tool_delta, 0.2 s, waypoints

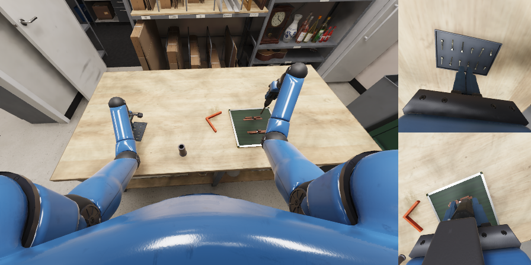R 424 562 587, 4 94 34, 99 0 -11, 37. L -444 725 474, -13 99 1, -8 0 -100, 6. Base. Camera 773, 0 86 52, 100 0 0

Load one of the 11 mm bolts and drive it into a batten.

R500500498500500500490 L517506512499508497502 B500500500
